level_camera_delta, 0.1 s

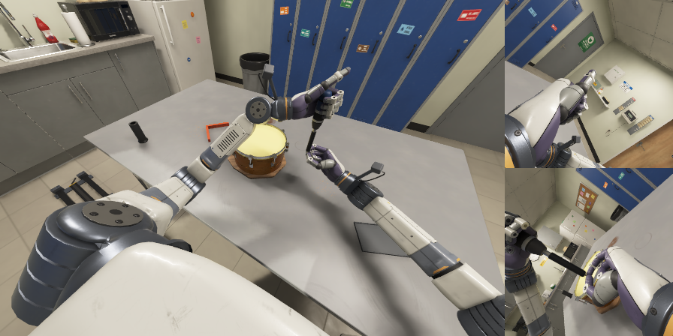R 178 392 426, -97 -14 21, 22 -1 98, 0, tips 17 41 105, 20 54 107, 7 45 63, -10 43 56, -22 42 51. L 230 194 381, 74 -9 -66, -65 14 -75, 0, tips 66 -95 80, 22 -36 67, 5 -33 65, -11 -31 63, -27 -37 69. Base. Head 32 48. Camera 559, 0 74 67, 100 0 0

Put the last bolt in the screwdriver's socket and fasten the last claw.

R500501499500500500501t503512493i502485488r500500500l500500500 L496499497500508500500t499499500i500500496m500497495r500497495l500499497 B500500500
